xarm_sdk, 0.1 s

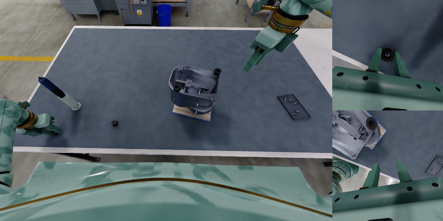R 472 -281 1051, 0 0 -100, 64 -77 0, 38. L 308 535 779, 0 1 -100, 34 -94 -1, 28. Base. Head 1 62. Camera 130 1 1354, 46 1 -89, 2 -100 0
right.set_servo_cartesian([472.0, -281.3, 1050.7, -179.9, 0.1, 40.0])
right.set_gripper_position(296)
left.set_servo_cartesian([307.7, 534.9, 779.3, -179.7, 0.0, 19.9])
left.set_gripper_position(217)
base.move(0.0, 0.0, 0.0)
head.move(1.2, 62.3)

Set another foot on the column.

right.set_servo_cartesian([471.9, -281.3, 1050.7, -180.0, 0.1, 40.0])
left.set_servo_cartesian([309.1, 533.0, 798.9, -179.7, 0.1, 20.4])
left.set_gripper_position(10)
